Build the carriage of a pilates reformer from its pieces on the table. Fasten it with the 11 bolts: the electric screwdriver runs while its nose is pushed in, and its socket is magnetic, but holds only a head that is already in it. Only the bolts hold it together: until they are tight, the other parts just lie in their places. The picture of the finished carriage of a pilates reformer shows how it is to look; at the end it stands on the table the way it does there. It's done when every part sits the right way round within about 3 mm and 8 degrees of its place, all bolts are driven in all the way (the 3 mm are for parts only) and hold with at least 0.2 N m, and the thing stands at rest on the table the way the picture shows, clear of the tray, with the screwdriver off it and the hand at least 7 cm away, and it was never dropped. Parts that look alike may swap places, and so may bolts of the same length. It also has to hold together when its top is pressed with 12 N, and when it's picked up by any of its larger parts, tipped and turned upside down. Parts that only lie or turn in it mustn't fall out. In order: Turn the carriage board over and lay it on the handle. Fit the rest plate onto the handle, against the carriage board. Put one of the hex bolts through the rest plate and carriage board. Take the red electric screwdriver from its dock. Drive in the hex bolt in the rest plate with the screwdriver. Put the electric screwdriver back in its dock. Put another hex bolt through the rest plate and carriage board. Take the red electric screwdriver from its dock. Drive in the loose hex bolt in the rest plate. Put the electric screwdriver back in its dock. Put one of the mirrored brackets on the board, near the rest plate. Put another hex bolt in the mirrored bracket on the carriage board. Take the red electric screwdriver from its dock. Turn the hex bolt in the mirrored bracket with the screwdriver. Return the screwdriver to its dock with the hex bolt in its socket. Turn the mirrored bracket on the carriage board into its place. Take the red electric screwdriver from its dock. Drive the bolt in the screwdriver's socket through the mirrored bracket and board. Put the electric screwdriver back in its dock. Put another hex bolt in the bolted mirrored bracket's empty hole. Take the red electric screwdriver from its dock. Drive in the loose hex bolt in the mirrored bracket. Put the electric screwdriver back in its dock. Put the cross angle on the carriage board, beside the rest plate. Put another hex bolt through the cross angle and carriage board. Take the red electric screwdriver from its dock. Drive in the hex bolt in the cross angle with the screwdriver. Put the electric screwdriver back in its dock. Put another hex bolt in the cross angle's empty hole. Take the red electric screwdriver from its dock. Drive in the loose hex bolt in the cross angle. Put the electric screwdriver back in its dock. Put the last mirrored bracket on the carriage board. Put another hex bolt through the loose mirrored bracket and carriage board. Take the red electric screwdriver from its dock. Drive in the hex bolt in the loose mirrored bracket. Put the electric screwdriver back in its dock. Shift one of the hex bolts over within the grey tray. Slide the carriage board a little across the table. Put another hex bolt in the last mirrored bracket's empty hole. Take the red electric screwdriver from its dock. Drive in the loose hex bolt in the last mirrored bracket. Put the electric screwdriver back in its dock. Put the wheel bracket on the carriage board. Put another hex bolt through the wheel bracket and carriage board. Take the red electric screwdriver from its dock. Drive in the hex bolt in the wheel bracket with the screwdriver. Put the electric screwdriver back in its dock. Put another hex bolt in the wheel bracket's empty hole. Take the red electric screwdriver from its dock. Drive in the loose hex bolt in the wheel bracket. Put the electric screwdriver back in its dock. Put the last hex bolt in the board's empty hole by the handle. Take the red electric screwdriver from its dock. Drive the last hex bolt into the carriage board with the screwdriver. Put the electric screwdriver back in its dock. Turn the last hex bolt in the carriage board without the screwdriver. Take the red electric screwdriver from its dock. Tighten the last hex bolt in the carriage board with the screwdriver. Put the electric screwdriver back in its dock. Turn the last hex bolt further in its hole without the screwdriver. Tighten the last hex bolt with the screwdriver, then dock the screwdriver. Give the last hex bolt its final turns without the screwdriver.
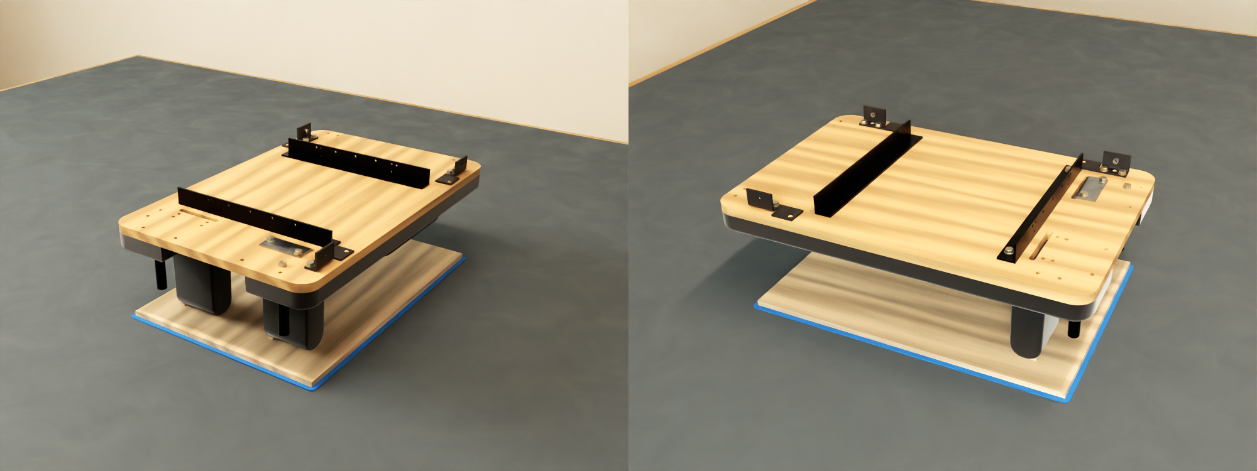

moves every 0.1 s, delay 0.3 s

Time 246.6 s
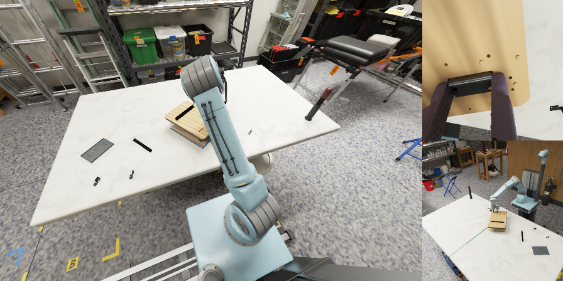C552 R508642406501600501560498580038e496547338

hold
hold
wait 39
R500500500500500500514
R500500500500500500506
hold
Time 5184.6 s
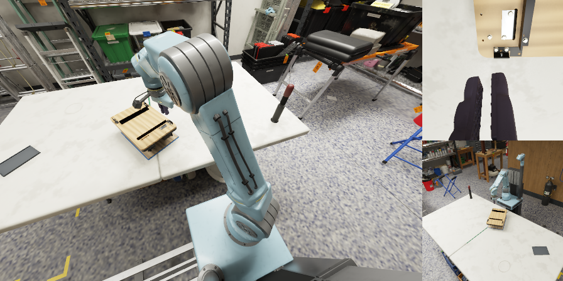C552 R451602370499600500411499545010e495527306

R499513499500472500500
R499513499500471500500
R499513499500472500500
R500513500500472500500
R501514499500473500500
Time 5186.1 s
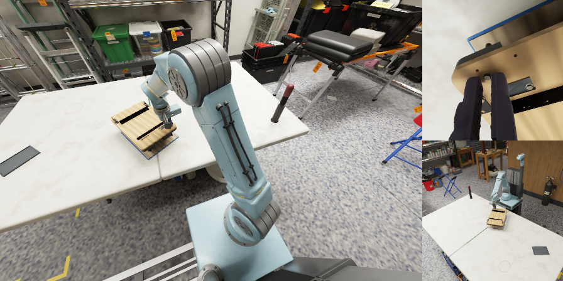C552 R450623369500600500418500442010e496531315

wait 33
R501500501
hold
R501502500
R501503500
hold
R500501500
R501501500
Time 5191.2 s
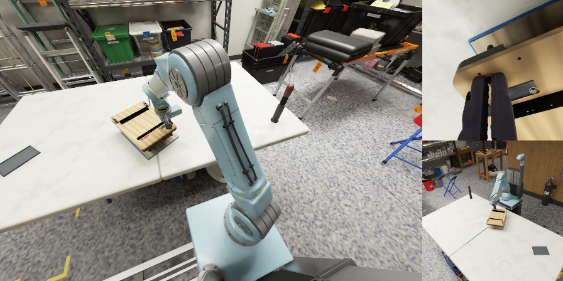C552 R451624369499600500418500442005e496531316

R501503500500529500500
R500503501500537499500
R500504501500543499500
R500504502500546500500e485504491
R501504502500547500500
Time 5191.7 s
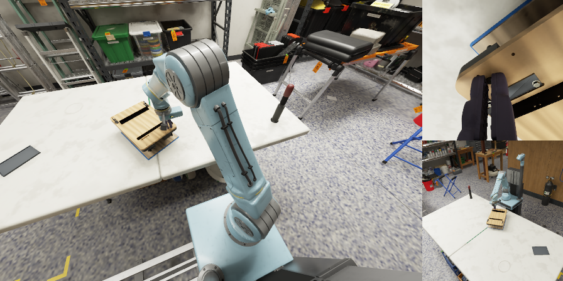C552 R451624369499600500406499466005e495531314

R501505502500547500500
R501505502500547500500
R500505501500545500500
R500505501500543500500
R500504500500542500500
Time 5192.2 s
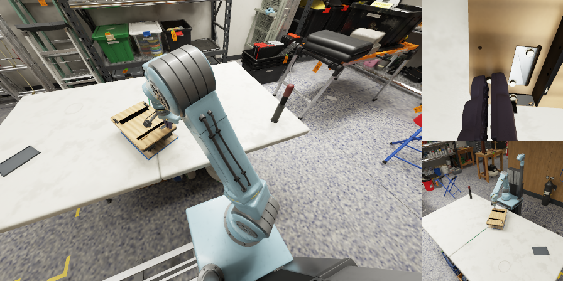C552 R451624370499600500412499548005e488533310

R500504500500540500500
R500504500500538500500
R499504500500535500500
R499504500500533500500
R500504500501532500500
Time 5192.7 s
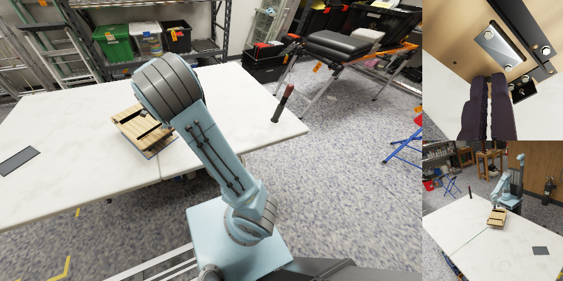C552 R451624370500600500473500596005e482534306

R500504500501532500500
R500505500500531500500
R500505500500529500500
R500504501500528500500
R500504501500527500500
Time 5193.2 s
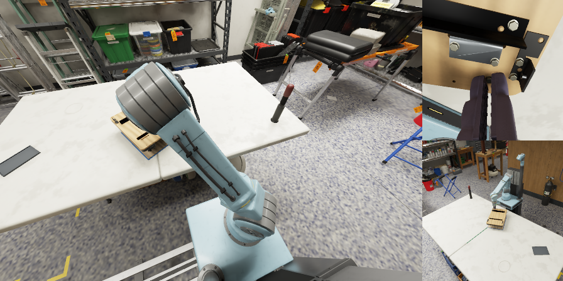C552 R451624370500600500535500594005e477537302

R500504501500525500500
R500503501500519499514
R500502501501510499504
R501501501
R501500501
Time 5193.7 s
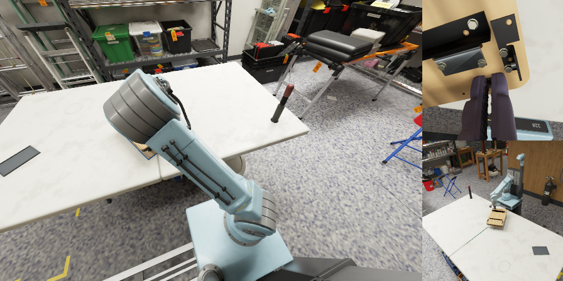C552 R451624370499600500576501565005e472539299

R502499502
R501496501
R500491500
R499484500
R500475500500500500530
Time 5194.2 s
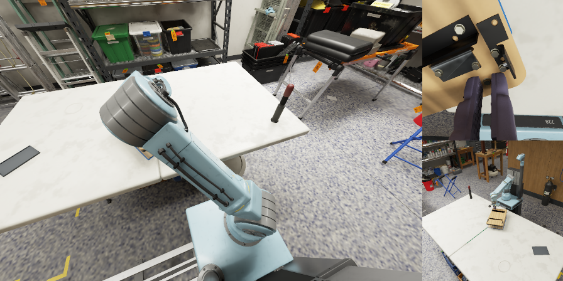C552 R452623371500600501581500558010e471540298

R501464500
R500457500
R499456501
R499462501
R500472500
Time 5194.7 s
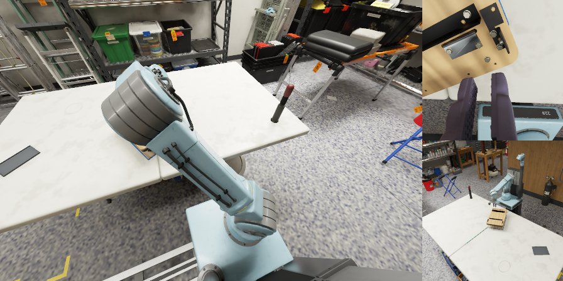C552 R452612371500600501581500558023e475536296

R500484499
hold
hold
hold
R500500500
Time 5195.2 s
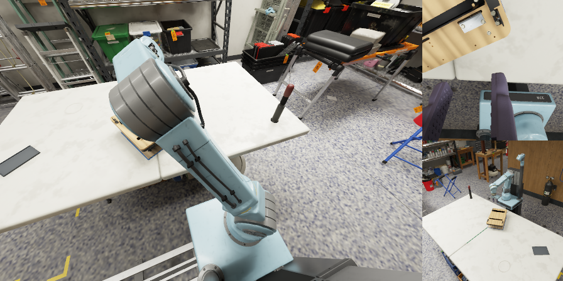C552 R452594371500600501581500558040e481532295

hold
hold
hold
hold
hold
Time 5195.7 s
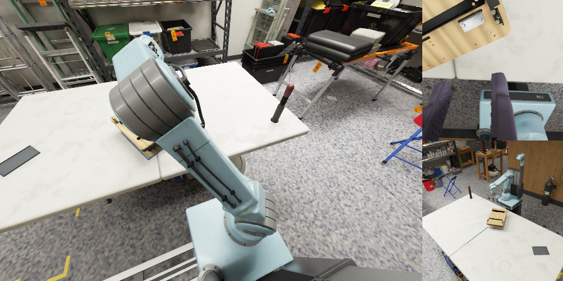C552 R452594371500600501581500558040e481532295

hold
hold
hold
hold
hold
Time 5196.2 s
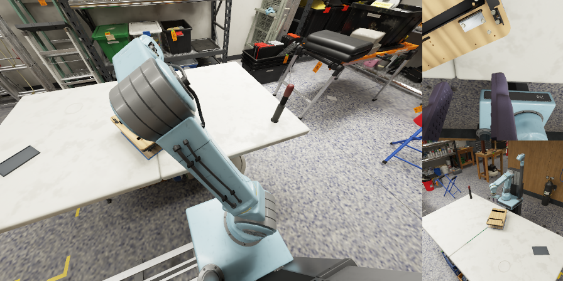C552 R452594371500600501581500558040e481532295

done
